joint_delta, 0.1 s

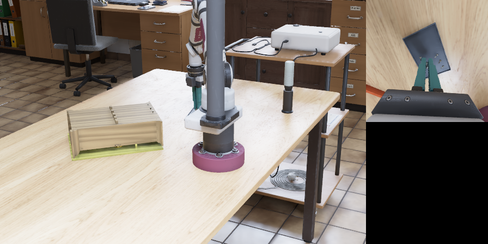R joints 52 45 96 -15 42 -135, 266 -354 798, -1 -6 -100, -97 26 -1, 6. Camera -715 1460 1517, 47 -81 -35, -87 -49 -2

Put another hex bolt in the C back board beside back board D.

R432427611417433664494
